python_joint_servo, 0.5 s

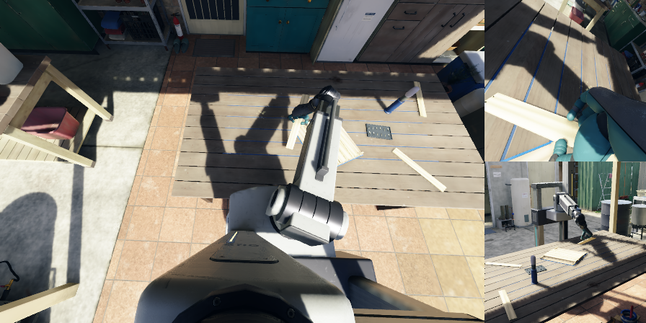R joints 21 79 62 25 -80 -93, 555 -126 108, -9 -20 -97, 37 90 -22, 13, tips 17 24 105, 18 72 104, 7 33 70, -8 29 64, -17 31 56. Torso joints 690. Base. Camera 10 172 884, 36 1 -93, 3 -100 0
arm.servo_j([0.366, 1.381, 0.062, 0.428, -1.398, -1.619])
arm.gripper.move(0.013)
arm.move_thumb(0.017, 0.024, 0.105)
arm.move_index(0.018, 0.072, 0.104)
arm.move_middle(0.007, 0.033, 0.070)
arm.move_ring(-0.008, 0.029, 0.064)
arm.move_little(-0.017, 0.031, 0.056)
torso.move(0.690)
base.move(0.000, 0.000, 0.000)

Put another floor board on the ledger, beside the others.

arm.servo_j([0.459, 1.371, 0.090, 0.343, -1.622, -2.008])
arm.gripper.move(0.000)
arm.move_thumb(0.017, 0.033, 0.102)
arm.move_index(0.018, 0.064, 0.101)
arm.move_middle(0.007, 0.032, 0.070)
arm.move_ring(-0.008, 0.029, 0.063)
arm.move_little(-0.016, 0.030, 0.057)
